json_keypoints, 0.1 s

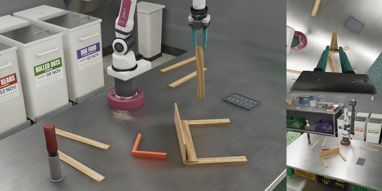R 310 143 314, -7 18 -98, 94 34 -1, 31. Camera 1293 -1259 952, -61 65 -45, 74 67 -3
{"arm": {"points": [318.7, 122.0, 432.2, 286.3, 134.5, 314.6, 333.9, 151.9, 314.2]}}

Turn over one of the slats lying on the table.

{"arm": {"points": [311.2, 143.7, 430.0, 285.1, 145.9, 310.7, 328.1, 161.6, 310.4]}}
